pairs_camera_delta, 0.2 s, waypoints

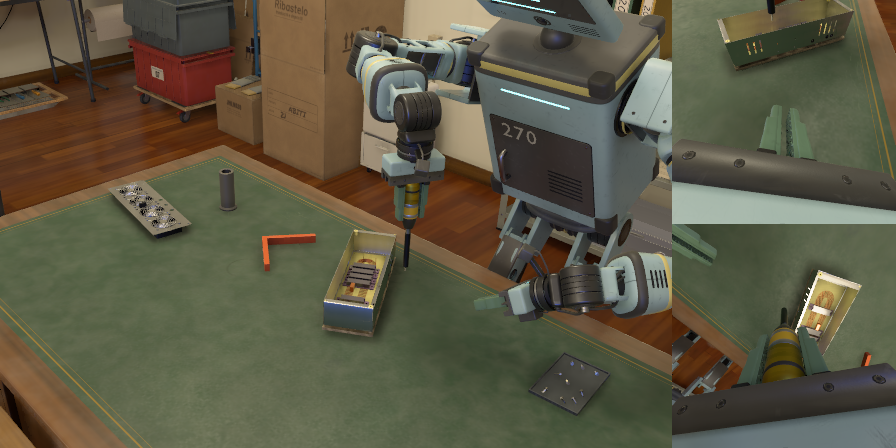R 145 -23 1436, -2 88 48, -95 13 -27, 33. L 289 156 1441, -71 22 67, 66 -15 74, 8. Base. Camera 918, 2 -88 -48

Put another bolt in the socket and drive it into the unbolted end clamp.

R: position x=-48 y=+3 z=+12 rotation rx=+0.0 ry=+0.0 rz=+0.1 grip=-32 | L: position x=+37 y=+29 z=-24 rotation rx=-13.0 ry=+8.2 rz=-4.4 grip=+10 | base forward=+0 left=+0 turn_left=+0.0
